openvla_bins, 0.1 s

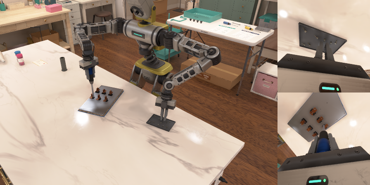R -306 -101 1519, 1 84 54, -71 38 -59, 31. L 146 152 1409, -11 95 28, 92 20 -33, 8. Base. Camera 1683, 0 -84 -54

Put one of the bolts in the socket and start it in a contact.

128 129 129 128 128 128 0 128 128 128 128 128 128 21 128 128 128
